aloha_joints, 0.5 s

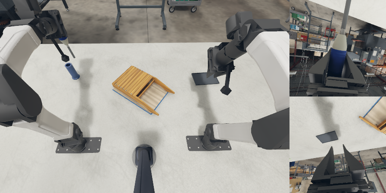R joints 0 -19 103 71 89 0, 295 -300 961, 43 1 -90, 0 100 1, 30. L joints -11 -4 99 18 88 0, 509 383 1032, 91 15 -39, -16 99 -1, 37. Camera -90 -1 1392, 55 -1 -84, -2 -100 0
[-0.194, -0.076, 1.729, 0.320, 1.541, -0.004, 0.49, -0.007, -0.338, 1.798, 1.238, 1.561, -0.002, 0.40]

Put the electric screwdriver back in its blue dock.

[-0.318, -0.102, 1.820, 0.276, 1.541, -0.001, 0.35, -0.007, -0.338, 1.798, 1.238, 1.561, -0.002, 0.40]
